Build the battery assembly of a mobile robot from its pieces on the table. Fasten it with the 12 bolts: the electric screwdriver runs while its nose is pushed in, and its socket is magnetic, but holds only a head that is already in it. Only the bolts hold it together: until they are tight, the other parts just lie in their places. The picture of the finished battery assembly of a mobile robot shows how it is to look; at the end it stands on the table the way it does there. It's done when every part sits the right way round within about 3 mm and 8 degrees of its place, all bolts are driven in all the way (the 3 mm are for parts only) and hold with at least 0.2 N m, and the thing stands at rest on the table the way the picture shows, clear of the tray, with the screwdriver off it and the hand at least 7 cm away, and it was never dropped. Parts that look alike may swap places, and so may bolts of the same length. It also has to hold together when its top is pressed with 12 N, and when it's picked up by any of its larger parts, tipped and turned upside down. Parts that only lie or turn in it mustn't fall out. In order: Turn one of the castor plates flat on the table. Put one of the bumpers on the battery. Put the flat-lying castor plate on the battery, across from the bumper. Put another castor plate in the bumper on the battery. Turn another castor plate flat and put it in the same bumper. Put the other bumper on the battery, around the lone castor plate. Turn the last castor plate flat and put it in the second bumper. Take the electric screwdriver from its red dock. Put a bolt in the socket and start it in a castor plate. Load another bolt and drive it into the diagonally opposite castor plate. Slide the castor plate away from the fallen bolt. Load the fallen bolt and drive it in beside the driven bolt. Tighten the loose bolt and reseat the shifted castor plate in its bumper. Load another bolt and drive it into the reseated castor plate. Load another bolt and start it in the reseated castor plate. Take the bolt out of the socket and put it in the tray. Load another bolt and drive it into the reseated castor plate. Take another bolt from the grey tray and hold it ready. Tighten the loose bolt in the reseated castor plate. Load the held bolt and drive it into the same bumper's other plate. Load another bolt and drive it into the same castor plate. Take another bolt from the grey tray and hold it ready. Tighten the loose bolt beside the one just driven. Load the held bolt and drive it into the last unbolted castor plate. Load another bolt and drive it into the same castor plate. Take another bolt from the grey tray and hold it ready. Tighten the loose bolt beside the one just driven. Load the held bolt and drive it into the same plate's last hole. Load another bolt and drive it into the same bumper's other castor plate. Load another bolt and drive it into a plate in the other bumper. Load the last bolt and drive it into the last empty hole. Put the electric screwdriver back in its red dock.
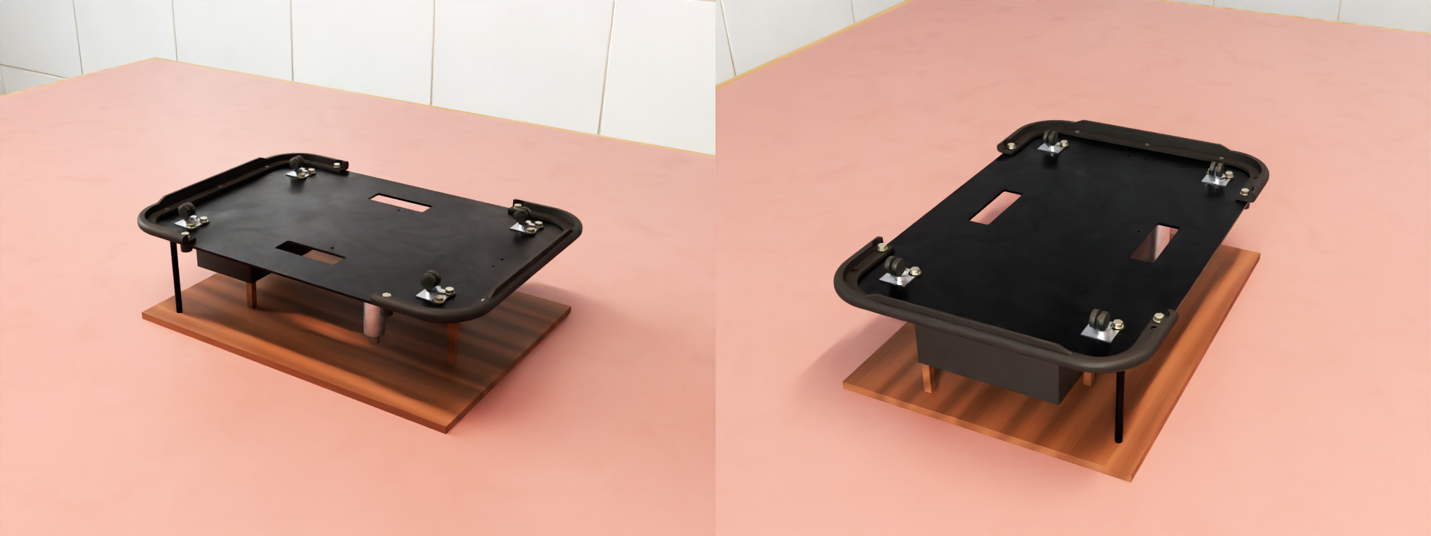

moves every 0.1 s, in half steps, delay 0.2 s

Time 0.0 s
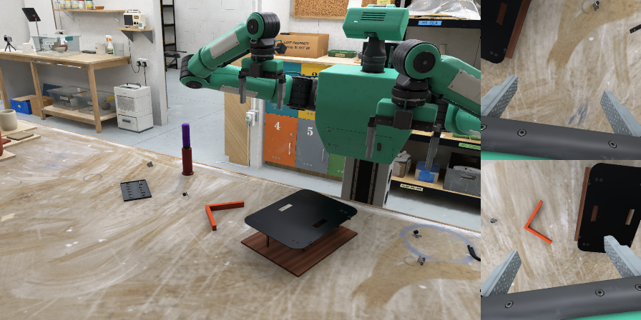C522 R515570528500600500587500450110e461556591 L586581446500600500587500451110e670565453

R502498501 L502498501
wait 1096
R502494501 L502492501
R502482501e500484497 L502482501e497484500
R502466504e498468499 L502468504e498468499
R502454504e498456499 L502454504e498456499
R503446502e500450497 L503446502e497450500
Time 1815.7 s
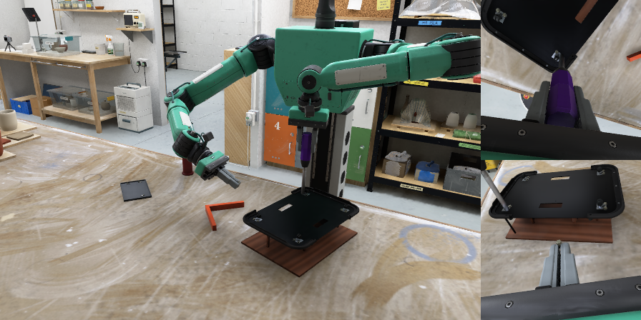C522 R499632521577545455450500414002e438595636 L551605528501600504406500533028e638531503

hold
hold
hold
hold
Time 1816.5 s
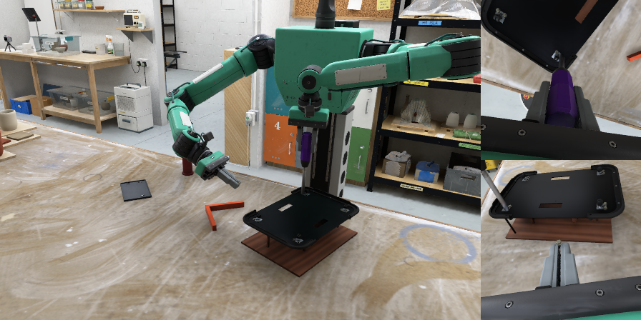C522 R499632521577545455450500414002e438595636 L551605528501600504406500533028e638531503

L500508503
hold
L503506502
hold
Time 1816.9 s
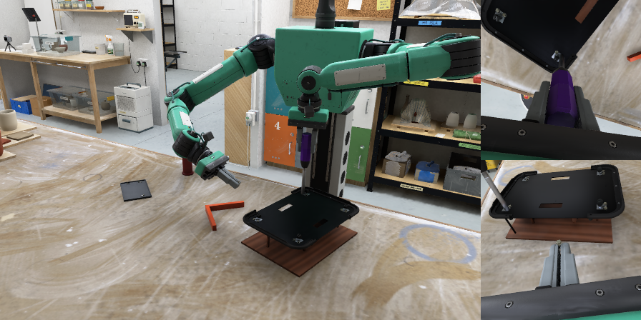C522 R499632521577545455450500414002e438595636 L550606528502600504406500533028e638532503

hold
L503506500
hold
L503506502
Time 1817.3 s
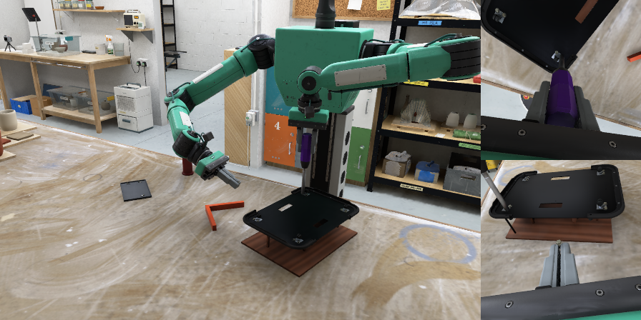C522 R499632521577545455450500414002e438595636 L551606528501600503406500533028e638532503

hold
hold
L503506502
hold
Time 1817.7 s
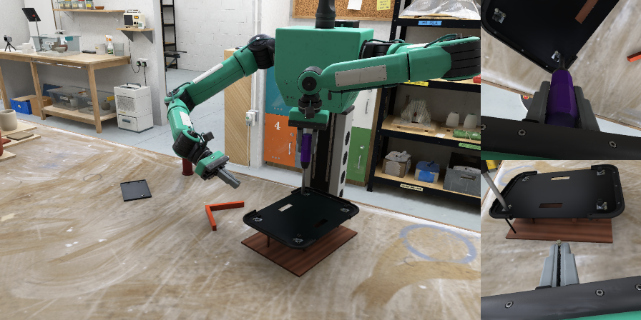C522 R499632521577545455450500414002e438595636 L551606528501600504406500533028e638532503

hold
L502506501
hold
hold
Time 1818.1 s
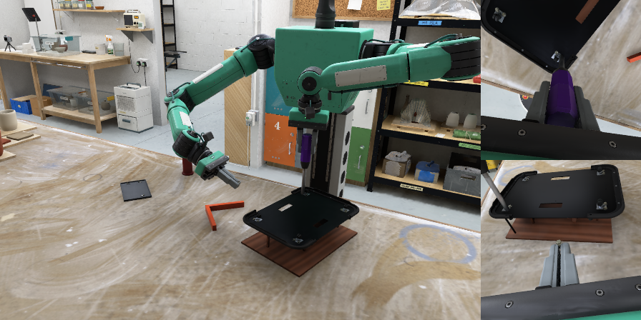C522 R499632521577545455450500414002e438595636 L551607528501600504405500532028e638532503

hold
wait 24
L503504502
L503500502
L503496502
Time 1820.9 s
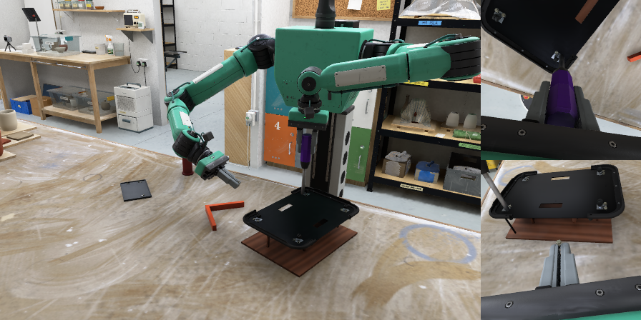C522 R499632521577545455450500414002e438595636 L551607528501600504406500533028e638532503

L503494502e497494500
L502494501
L500492503
L502488504
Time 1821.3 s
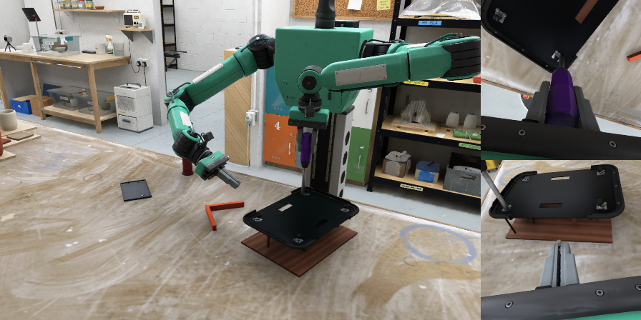C522 R499632521577545455450500414002e438595636 L551606528501600504406500533028e638531503

L503484502
L503484502
L502486501
L502486501
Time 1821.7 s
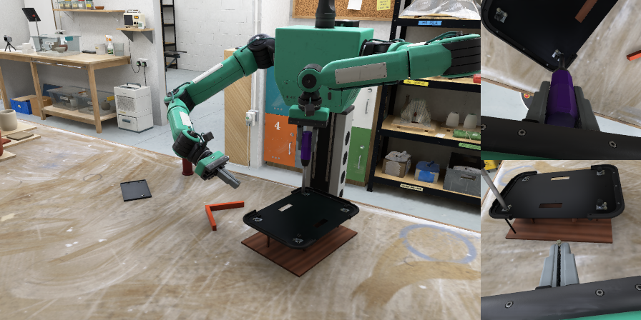C522 R499632521577545455450500414002e438595636 L551604528501600504406500533028e638530503

L499486502
L499486502
L500486500
L502486501
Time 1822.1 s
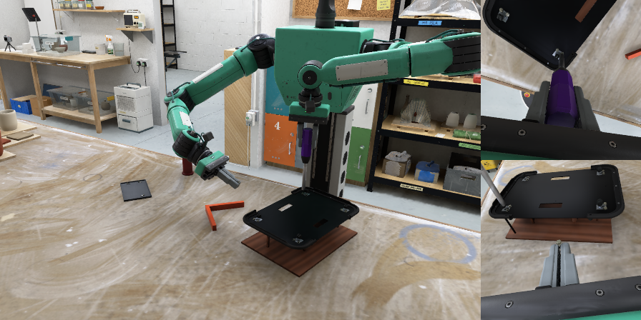C522 R499632521577545455450500414002e438595636 L551602528501600504406500533028e639529503

L502488501
L503488502
L503486502
L502486501
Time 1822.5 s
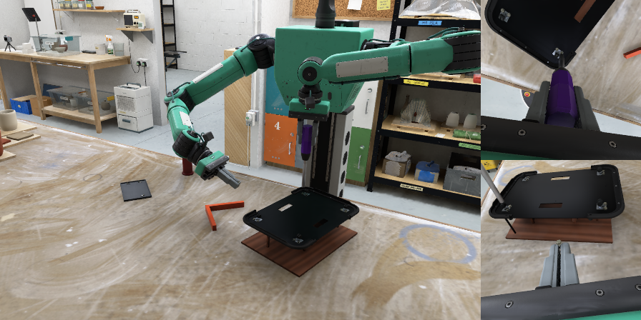C522 R499632521577545455450500414002e438595636 L551600528501600504406500533028e639528503

L502486501
L502488501
hold
L500496503
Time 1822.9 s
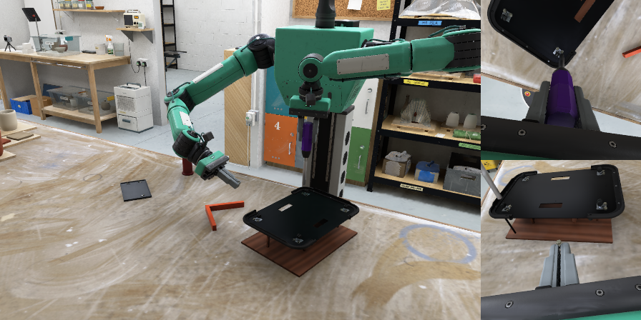C522 R499632521577545455450500414002e438595636 L551597528501600504406500533028e639527504

hold
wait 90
L494496501
L484494501500498500500
L470492500500496500500
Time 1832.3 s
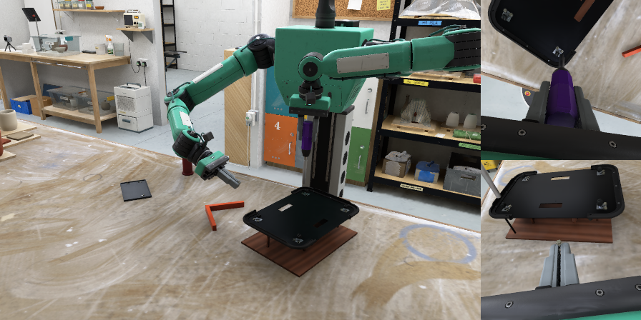C522 R499632521577545455450500414002e438595636 L551597528501600504406500533028e639527504

L457490498500494500500
L442486494499492502500
L429482492499490502500e432488504
L416478493500488500500
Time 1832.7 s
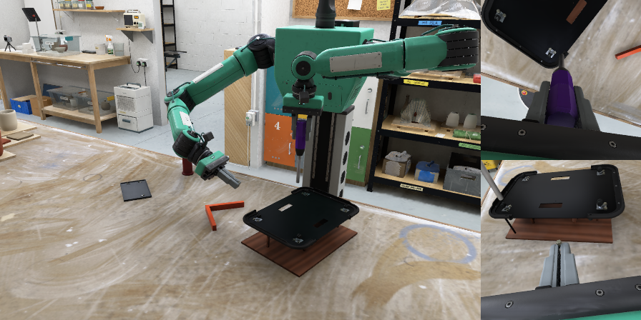C522 R499632521577545455450500414002e438595636 L544596527502600504405500530028e633526503

L408476494500488500500
L402478495499486502500
L405480494499486502500
L413480493499488502500
